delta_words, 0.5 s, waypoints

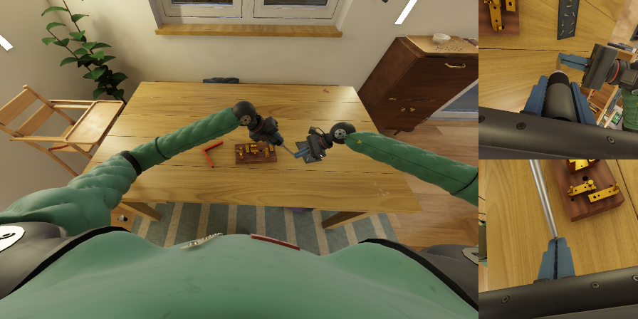R 280 643 435, -62 78 2, 4 1 100, 2. L 162 541 439, 71 71 -3, 71 -71 -3, 31. Camera 762, 0 84 54, 100 0 0

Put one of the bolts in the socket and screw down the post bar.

R left 1 tipaway 0 close 1 L right 7 down 7 tipaway 0 close 10
